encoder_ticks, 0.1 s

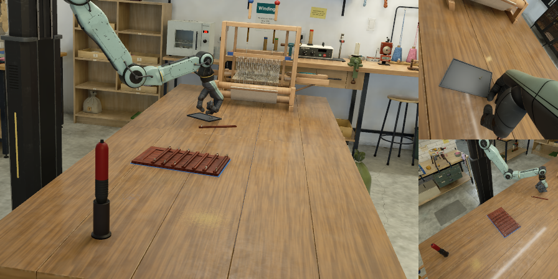R joints -43 30 78 0 -92 -3, 506 425 43, -25 -26 -93, 65 67 -36, 2, tips 22 41 128, 24 72 131, 8 52 90, -13 49 79. Torso joints 610. Base. Camera 1140 -1741 566, -26 93 -28, 96 29 7
1558,2387,2940,2053,999,2015,2,22,41,128,24,72,131,8,52,90,-13,49,79,610,0,0,2048

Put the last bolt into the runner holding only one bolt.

1529,2414,2900,1983,982,2181,2,22,42,129,24,72,131,7,52,89,-13,49,79,610,0,0,2048
